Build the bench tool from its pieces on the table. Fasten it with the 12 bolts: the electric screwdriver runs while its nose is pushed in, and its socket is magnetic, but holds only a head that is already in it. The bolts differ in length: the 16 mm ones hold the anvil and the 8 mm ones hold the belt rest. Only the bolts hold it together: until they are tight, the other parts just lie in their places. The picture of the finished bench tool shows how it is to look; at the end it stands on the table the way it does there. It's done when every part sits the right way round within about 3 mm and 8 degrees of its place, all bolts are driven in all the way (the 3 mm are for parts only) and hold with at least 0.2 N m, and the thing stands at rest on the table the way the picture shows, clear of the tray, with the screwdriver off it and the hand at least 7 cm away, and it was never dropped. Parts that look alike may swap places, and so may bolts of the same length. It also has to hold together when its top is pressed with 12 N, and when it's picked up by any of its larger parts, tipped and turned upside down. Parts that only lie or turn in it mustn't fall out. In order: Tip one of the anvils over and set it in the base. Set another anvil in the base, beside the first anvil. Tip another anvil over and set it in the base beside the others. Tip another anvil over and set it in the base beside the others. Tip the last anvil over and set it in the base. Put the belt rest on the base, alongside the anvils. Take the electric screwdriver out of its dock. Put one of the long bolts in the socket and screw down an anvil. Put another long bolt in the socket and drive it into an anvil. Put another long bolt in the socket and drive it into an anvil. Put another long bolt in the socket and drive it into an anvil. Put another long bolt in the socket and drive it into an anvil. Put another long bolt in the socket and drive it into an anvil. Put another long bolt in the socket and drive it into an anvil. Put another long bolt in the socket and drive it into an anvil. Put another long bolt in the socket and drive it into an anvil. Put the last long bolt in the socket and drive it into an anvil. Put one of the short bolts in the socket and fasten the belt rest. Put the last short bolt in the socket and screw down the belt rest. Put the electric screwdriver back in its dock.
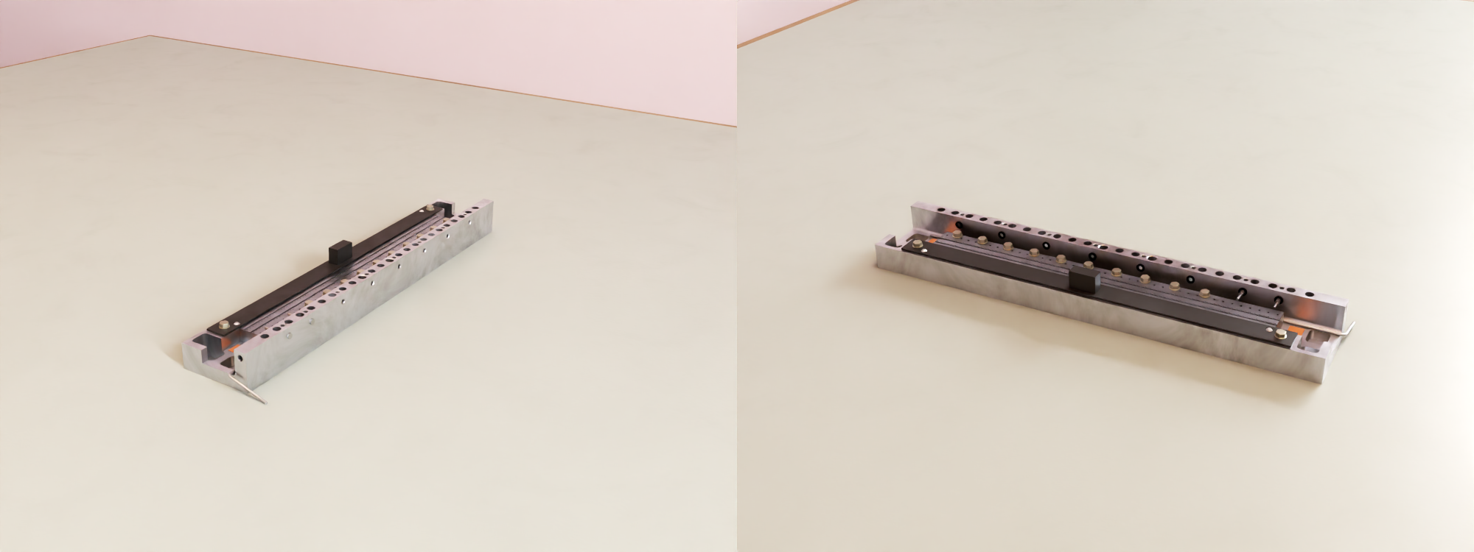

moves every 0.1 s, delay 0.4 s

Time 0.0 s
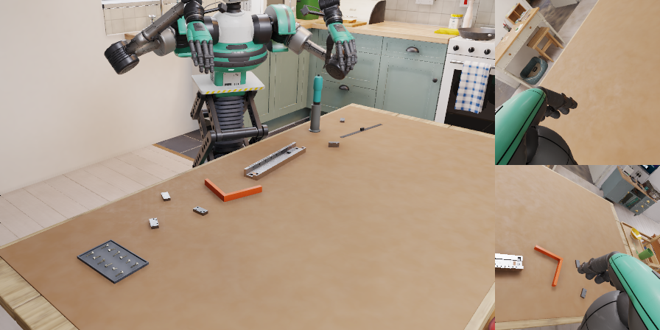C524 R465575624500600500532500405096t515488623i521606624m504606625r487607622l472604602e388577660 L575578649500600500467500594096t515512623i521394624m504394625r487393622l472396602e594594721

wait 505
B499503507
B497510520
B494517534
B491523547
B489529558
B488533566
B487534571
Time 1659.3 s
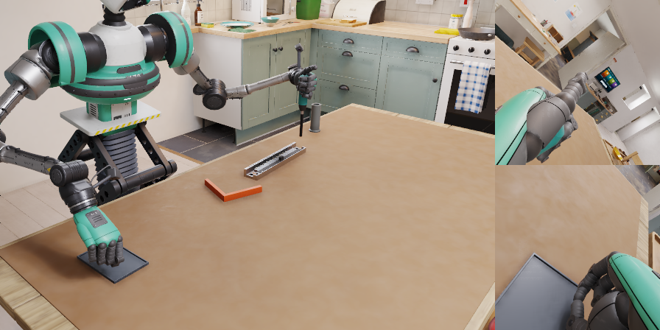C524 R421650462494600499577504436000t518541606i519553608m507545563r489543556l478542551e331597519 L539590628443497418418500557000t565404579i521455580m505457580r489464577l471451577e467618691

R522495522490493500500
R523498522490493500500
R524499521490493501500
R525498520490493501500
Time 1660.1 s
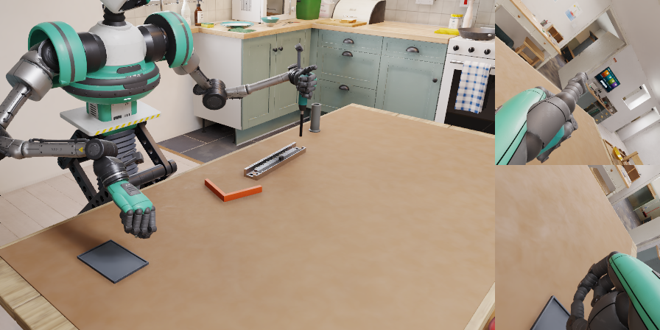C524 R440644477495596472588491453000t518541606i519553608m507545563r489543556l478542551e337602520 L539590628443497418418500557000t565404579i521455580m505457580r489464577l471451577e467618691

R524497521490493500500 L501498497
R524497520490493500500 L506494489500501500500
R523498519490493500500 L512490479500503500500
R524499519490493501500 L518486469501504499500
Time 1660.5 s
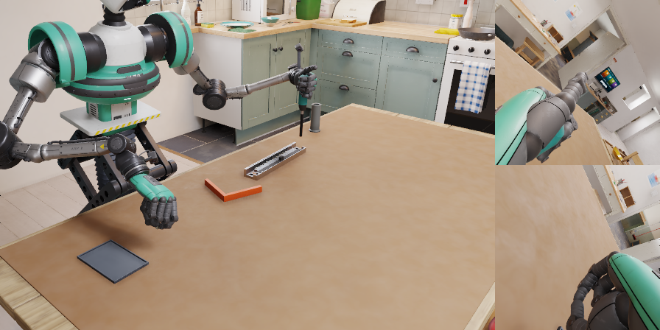C524 R449643484497591460592487463000t518541606i519553608m507545563r489543556l478542551e344607521 L539590628443497418418500557000t565404579i521455580m505457580r489464577l471451577e467618691

R524499520491492501500 L523483462501504499500
R525498520491492500500 L524483459500504500500
R525498519490493500500 L523483458501504500500
R524498520490493501500t502514492 L522482457501504499500
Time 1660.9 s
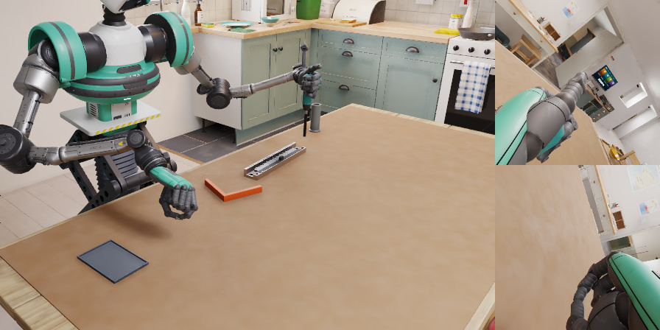C524 R461642494502583445596483477000t518541606i519553608m507545563r489543556l478542551e351611524 L545585618438497421421501562000t565404579i521455580m505457580r489464577l471451577e475615687

R523497520490493501500e518503503 L521481456501504499500
R522498520490492500500 L516482453501504500500
R522498519491492500500 L509483451501505500500
R523498520491493500500 L501484450501506499500
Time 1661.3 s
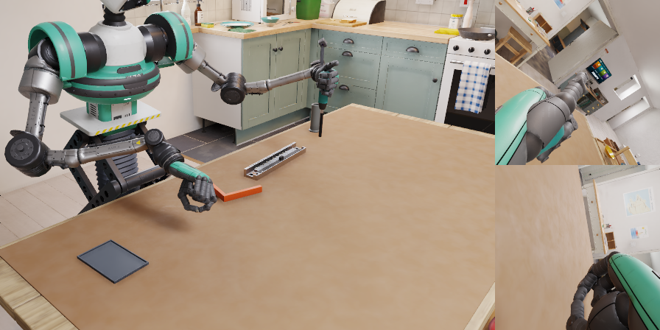C524 R472641502507575434598482490000t518541606i519553608m507545563r489543556l478542551e360615526 L555578600432497426426501568000t565404579i521455580m505457580r489464577l471451577e490606674

R523497520490493500500 L493484450500507499500
R522498520490493501500 L487486450500507499500
R521498519490493501500 L482487451501507499500
R522498519490492500500 L477488452501507500500
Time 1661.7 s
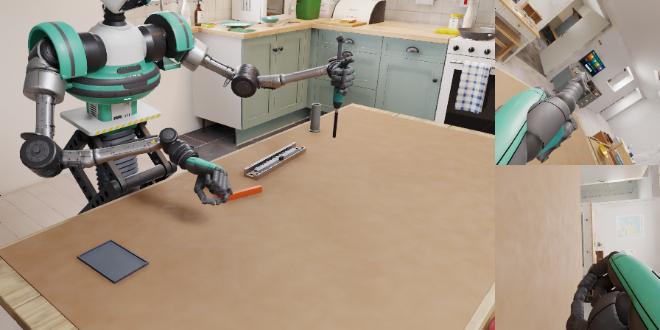C524 R481639509514566426598481502000t518541606i519553608m507545563r489543556l478542551e367616529 L559572582427497432432500573000t565404579i521456580m505457580r489464577l471451577e499594657

R522497520491492500500 L472490455501506500500
R523496519491493500500 L466492461500506499500
R524497519490493500500e520496505 L461495468500506499500
R524498520490492501500 L458500474500506500500
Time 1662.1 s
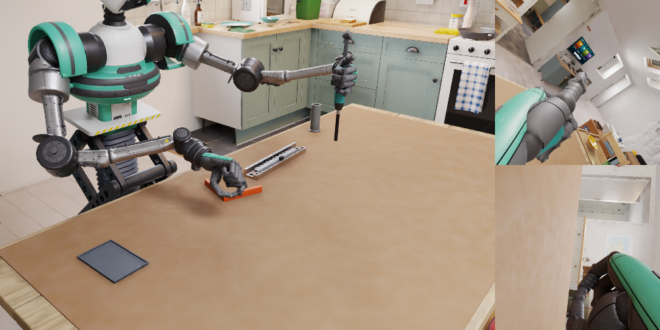C524 R493638518523552418597485517000t518541606i519553608m507545563r489543556l478542551e375617532 L550567559418497442442500582000t565404579i521456580m505457580r489464577l471451577e500586642

R524498520490492501500 L455502478500505500500e488524499
R522498520491493500500 L454505481500505499500
R522498520491493500500 L453505484500505499500
R523498519490492501500 L452504485501505500500
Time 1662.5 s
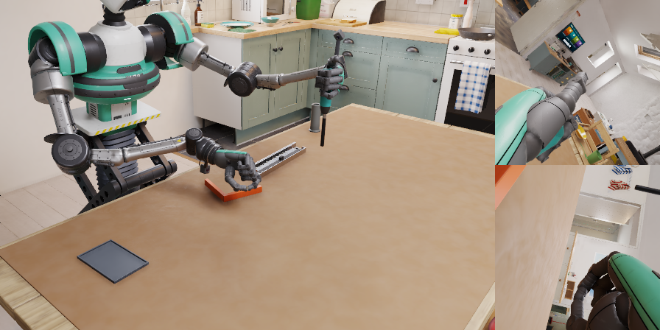C524 R504637527531540414595489530000t518541606i519553608m507545563r489543556l478542551e384616535 L533566545414497450450500586000t565404579i521456580m505457580r489464577l471451577e496592636

R523499518490492501500 L456506486501505500500
R522499517491493500500 L471511491
R519496515492493500500 L487513497500501499500
R512489510495495500500 L496508500
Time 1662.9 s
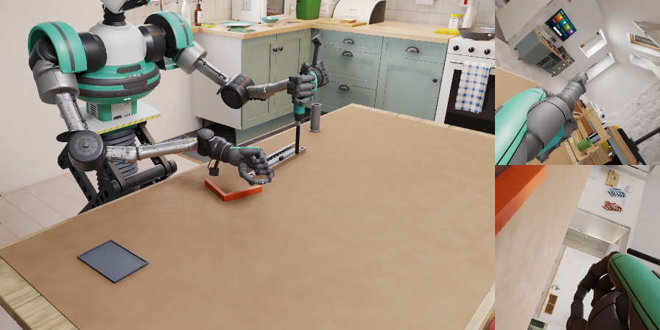C524 R514636535540528413591495541000t518541606i519553608m507545563r489543556l478542551e392615539 L512568538410497456456500590000t565404579i521456580m505457580r489464577l471451577e490602636

R506486504498498500500
R501491501
R500496501500499500500
hold
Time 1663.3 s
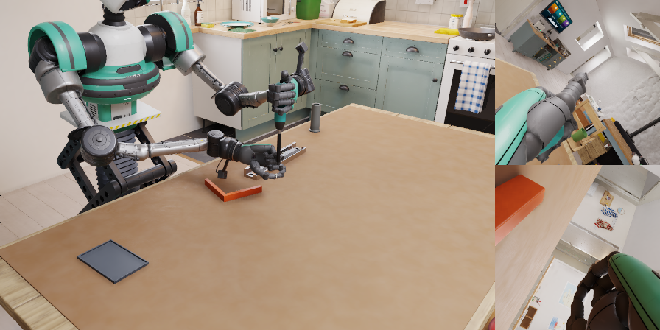C524 R521633540547519414588500548000t518541606i519553608m507545563r489543556l478542551e398613542 L507573536409497458458500591000t565404579i521456580m505457580r489464577l471451577e486607636

hold
hold
hold
hold
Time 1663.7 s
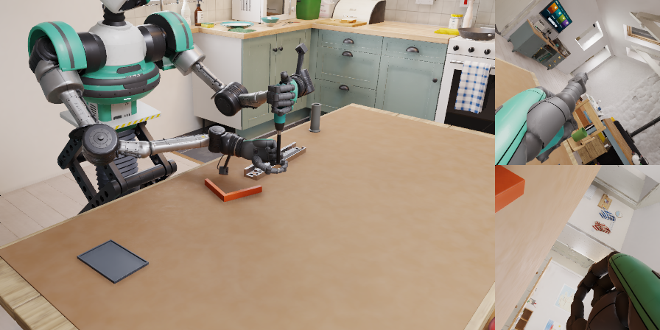C524 R522631540548519414587500549000t518541606i519553608m507545563r489543556l478542551e399612541 L507573536409497458458500591000t565404579i521456580m505457580r489464577l471451577e486607636

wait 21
Ri504483485
hold
hold
hold
hold
hold
hold
hold
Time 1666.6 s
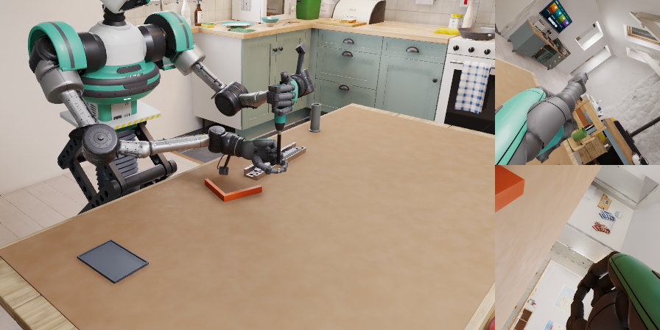C524 R522631540548519414587500549000t518541606i519553608m507545563r489543556l478542551e399612541 L507573536409497458458500591000t565404579i521456580m505457580r489464577l471451577e486607636

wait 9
Rt501514493
hold
hold
hold
hold
hold
hold
hold
R499499500500501500500
R499499501500503500500
R500499503500505500500
R500497504500506500500
R499497504500506500500
R498497504500505500500
R499498502500504500500
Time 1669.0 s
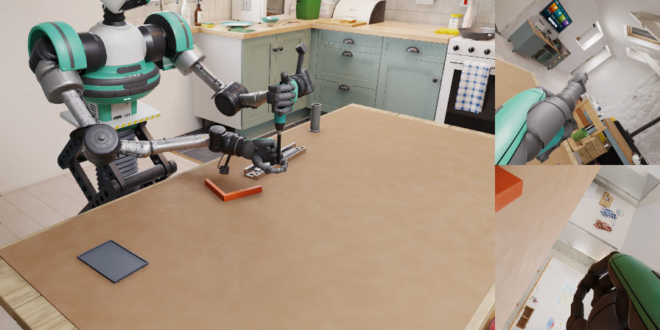C524 R522631541543519412590500544000t518541607i519553608m507545563r489543556l478542551e400612543 L507573536409497458458500591000t565404579i521456580m505457580r489464577l471451577e486607636

hold
hold
hold
hold
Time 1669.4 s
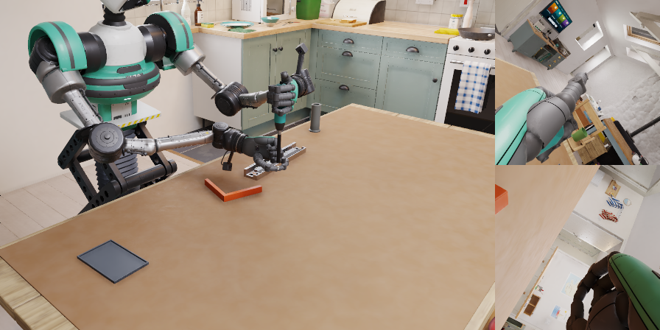C524 R521630542537519409593500538000t518541607i519553608m507545563r489543556l478542551e402613546 L507573536409497458458500591000t565404579i521456580m505457580r489464577l471451577e486607636

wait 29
Rt501513493
Ri504483484
hold
hold
hold
hold
hold
hold
hold
hold
hold
hold
hold
hold
R499499501
R499497501500501500500
R499495500500502500500
R499494500500503500500
R500495501500503500500e505497501
R500496502
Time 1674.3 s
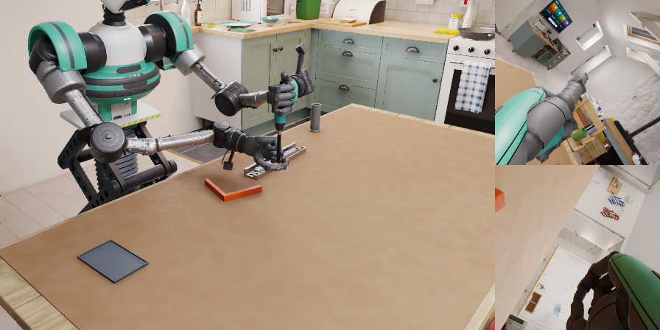C524 R521630542537519409593500538000t518541606i519553608m507545563r489543556l478542551e402613547 L507573536409497458458500591000t565404579i521456580m505457580r489464577l471451577e486607636

R500496502
R499497500
R499498499
R500498498
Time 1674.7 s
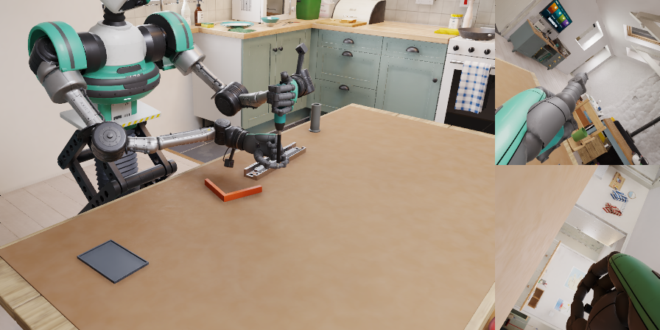C524 R521628542533520408594500534000t518541606i519553608m507545563r489543556l478542551e404612547 L507573536409497458458500591000t565404579i521456580m505457580r489464577l471451577e486607636

hold
R501498501
R500499502
R499499502 L499499501
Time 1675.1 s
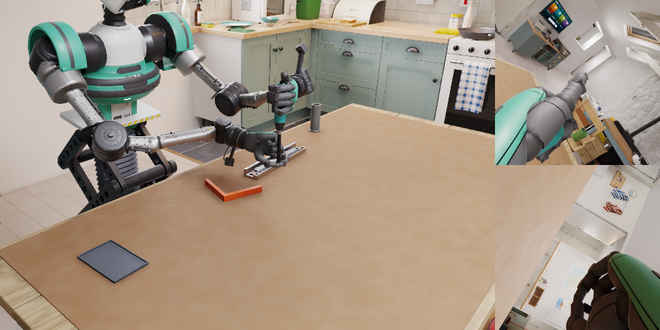C524 R521628542533520408594500534000t518541606i519553608m507545563r489543556l478542551e404612547 L507573536409497458458500591000t565404579i521456580m505457580r489464577l471451577e486607636

L499499501500500500500
hold
R499498500
hold
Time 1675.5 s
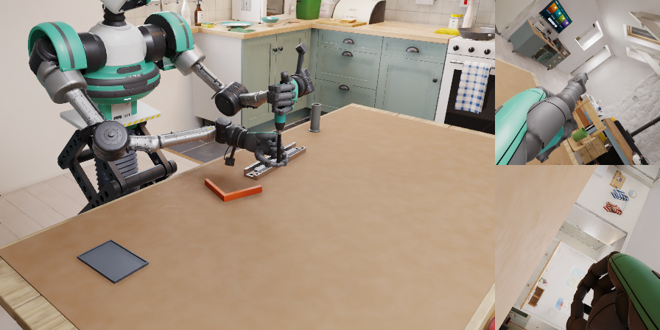C524 R521627542533519408594500534000t518541606i519553608m507545563r489543556l478542551e404612547 L507573536409498458458500591000t565404579i521455579m505457580r489464577l471451577e486607636

R500498500
R500497500
hold
hold
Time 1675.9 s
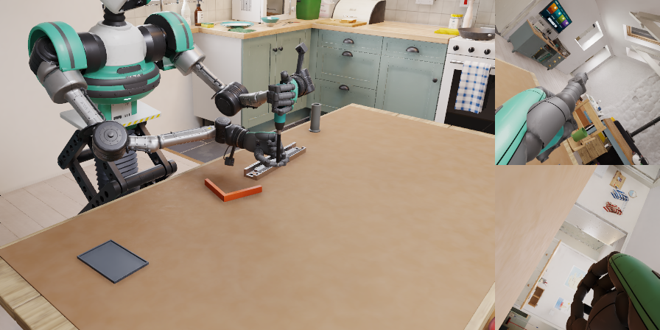C524 R521627542533519408594500534000t518541606i519553608m507545563r489543556l478542551e404612547 L507573537409498458458500591000t565404579i521455579m505457580r489464577l471451577e486607636

hold
hold
hold
hold
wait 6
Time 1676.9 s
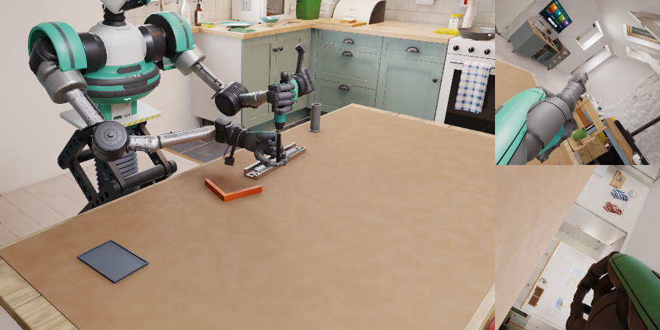C524 R521627542533519408594500534000t519541607i519553608m507545563r489543556l478542551e404612547 L506572537409498458458501591000t565404579i521455579m505457580r489464577l471451577e486607636

hold
hold
hold
hold
hold
hold
hold
hold
hold
hold
hold
hold
Rt500513494
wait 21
Ri504482483
R501499501500504500500e507496504
R501500501500511500500e516490511
R501500501500515500500e522486516
R501500501500516500500e523484518
R500501501500512501500t502517488i503486491
Re509492505
R499498500500499500500i503486490e499500498 L499499500500500499500
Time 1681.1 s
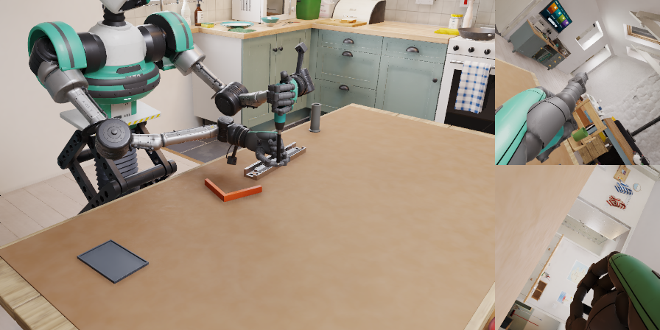C524 R521627542524519405597500524000t519541607i520551606m507545563r489543556l478542551e410608551 L506573536409498458458500591000t565404579i521455579m505457580r489464577l471451577e486606636

R499499499t502517488i503486489
Rt502515490i503487491 L499499500501500500500
Ri503488492
Rt501513491m500500501l501500501
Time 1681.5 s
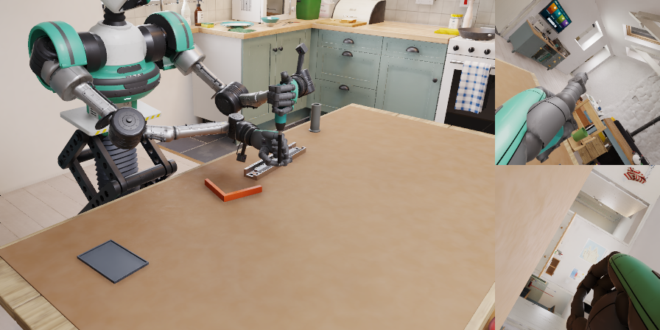C524 R521627542511519402599500511000t518542606i519550607m507545563r489543556l478542551e414605554 L507573537409498458458501591000t565404579i521456579m505457580r489464576l471451576e486606636

Rt501512492i502489493r500500501l501499501
Rm500500502
Ri502490493
R500499500t501511493i502491494r500500501l500500501
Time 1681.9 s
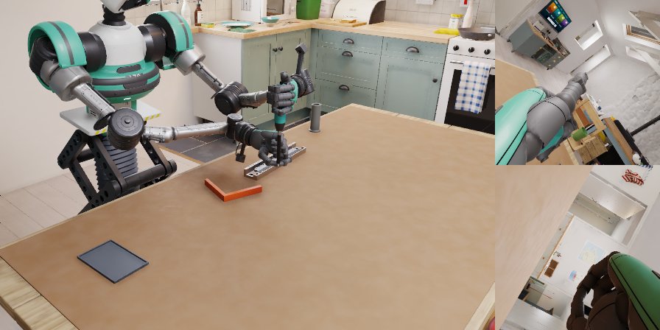C524 R521627542512519403599500512000t518542607i519550607m507545563r489543556l478542551e413606554 L506573537409498458458501591000t565404579i521455579m505457580r489464576l471451576e486606636

Rr500499501
R500500500m500499501
R500501500i502491494
R499503500e502497497
R499504500
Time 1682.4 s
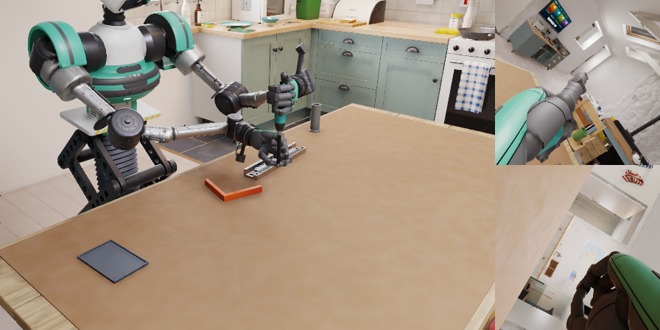C524 R521627542512519403599500512000t518542607i519550608m507545565r490542558l478541553e413605554 L507573537409498458458501591000t565404579i521455579m505457580r489464576l471451576e486606636

R500503499e502496497
R500503501
Re502496497
R499500501
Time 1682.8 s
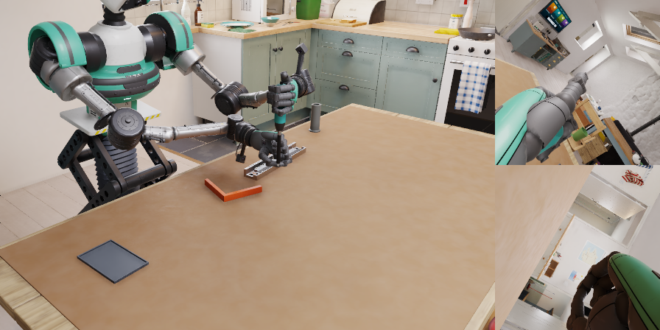C524 R521628542512519403599500512000t518542607i519550608m507544566r490542558l478541553e414605553 L507573537409498458458501591000t565404579i521456579m505457580r489464576l471451576e486607636

hold
hold
hold
hold
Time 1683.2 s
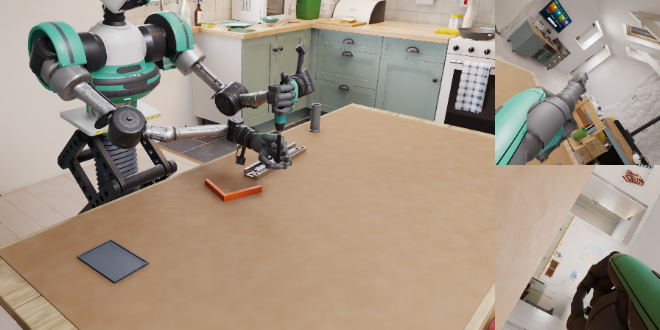C524 R521629542512519403599500512000t518542607i519550608m507544566r490542558l478541553e415603552 L507573537409498458458500591000t565404579i521455579m505457580r489464576l471451576e486607636

hold
hold
hold
hold
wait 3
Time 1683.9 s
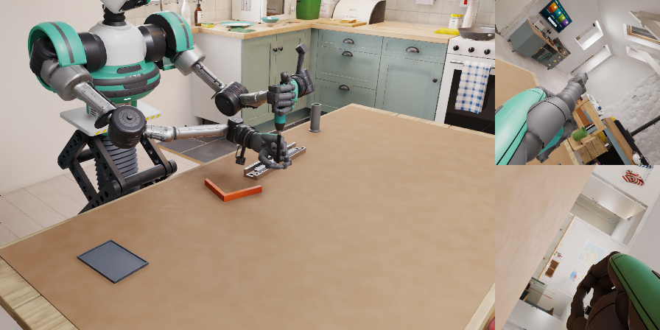C524 R521629542512519403599500512000t518542607i519550608m507544566r490542558l478541553e415603552 L507573537409498458458500591000t565404579i521455579m505457580r489464576l471451576e486607636

hold
hold
hold
hold
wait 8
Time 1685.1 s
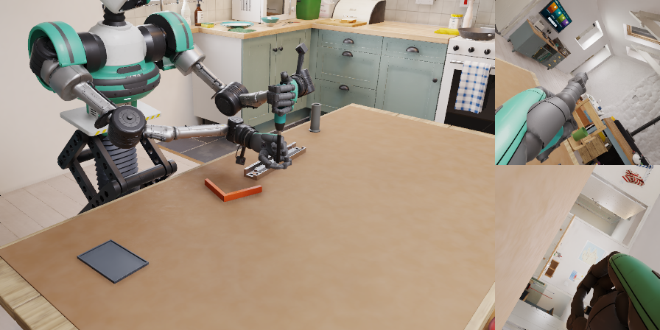C524 R521629542512519403599500512000t518542607i519550608m507544566r490542558l478541553e415603552 L507573537409498458458500591000t565404579i521455579m505457580r489464576l471451576e486607636

hold
hold
hold
hold
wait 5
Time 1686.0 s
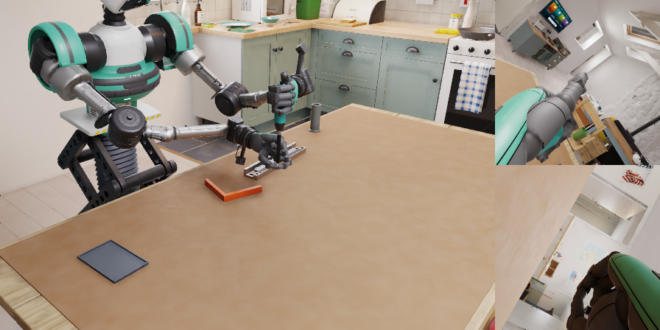C524 R521629542512519403599500512000t518542607i519550608m507544566r490542558l478541553e415603552 L507573537409498458458500591000t565404579i521455579m505457580r489464576l471451576e486607636

hold
hold
hold
hold
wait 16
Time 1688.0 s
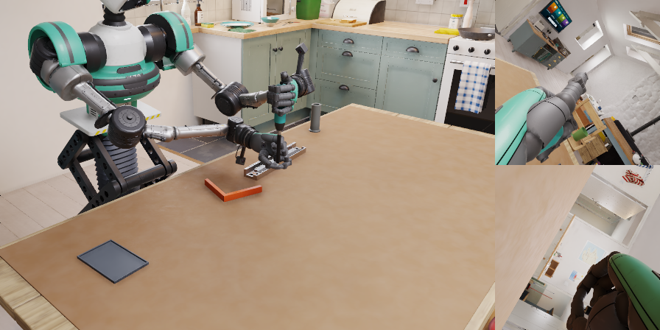C524 R521629542512519403599500512000t518542607i519550608m507544566r490542558l478541553e415603552 L507573537409498458458500591000t565404579i521455579m505457580r489464576l471451576e486607636

hold
hold
hold
hold
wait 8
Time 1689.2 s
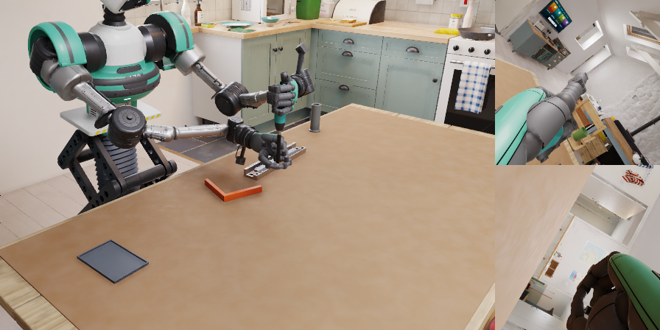C524 R521629542512519403599500512000t518542607i519550608m507544566r490542558l478541553e415603552 L507573537409498458458500591000t565404579i521455579m505457580r489464576l471451576e486607636

hold
hold
hold
hold
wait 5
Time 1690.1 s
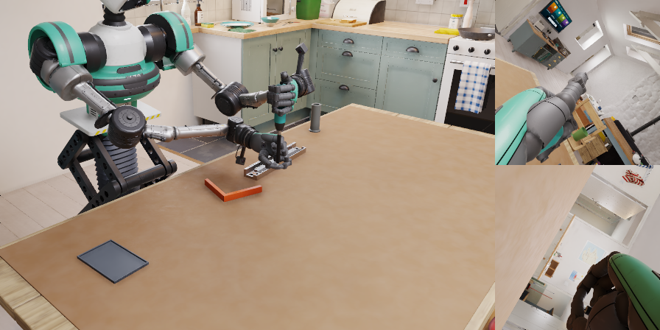C524 R521629542512519403599500512000t518542607i519550608m507544566r490542558l478541553e415603552 L507573537409498458458500591000t565404579i521455579m505457580r489464576l471451576e486607636

hold
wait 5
Rt500507495i501495496m500500502r500500502l501500501
Rt500500498i500502499m500500505r501498503l501498503
Rt499494499i499507500r500499506l500499503
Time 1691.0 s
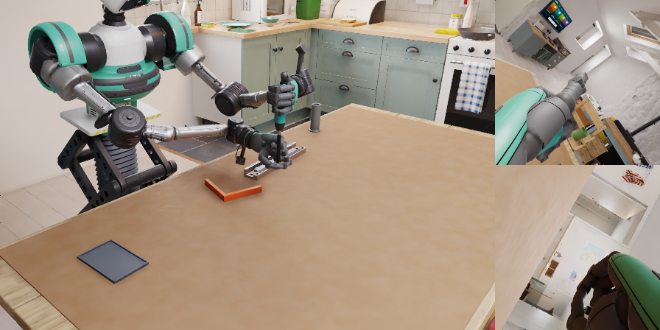C524 R521629542512519403599500512000t518542607i519550608m507544566r490542559l478541553e415603552 L507573537409498458458500591000t565404579i521455579m505457580r489464576l471451576e486607636

Rt499493500i499508501l501498503
Rm500500502r500500504l501499503
Rm499500502
Rm499500502l500500502
Rm500500502
Rm500500502
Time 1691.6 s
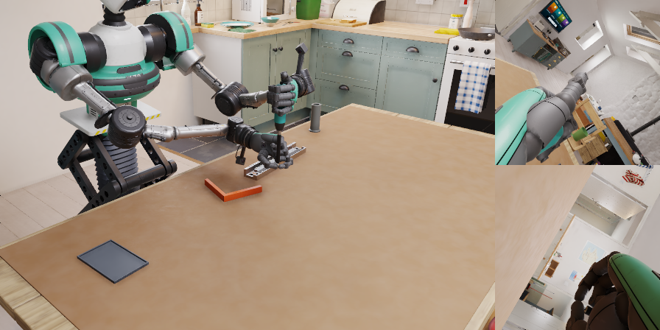C524 R521629542512519403599500512000t517537606i518558608m507544571r490540564l479539557e415603552 L507573537409498458458500591000t565404579i521455579m505457580r489464576l471451576e486607636

hold
R500499504
R499500508e503496502
R498501513e505494502
R496500515
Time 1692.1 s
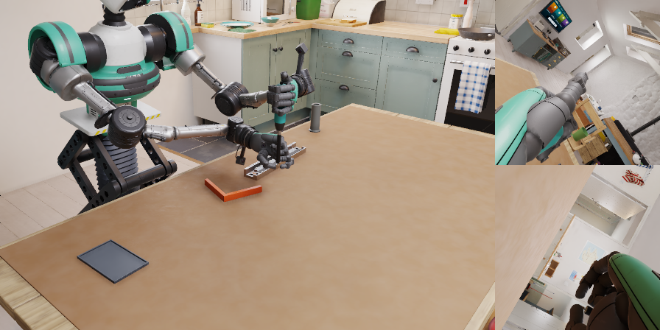C524 R521629542512519403599500512001t517535606i518559608m506543574r490540566l479539559e415603552 L507573537409498458458500591000t565404579i521455579m505457580r489464576l471451576e486607636

R489498510503501499500e498499493
R480493503507502499500e493497480 L499499501
R467487497511504499500 L498502508
R458483497514505498500 L496506518
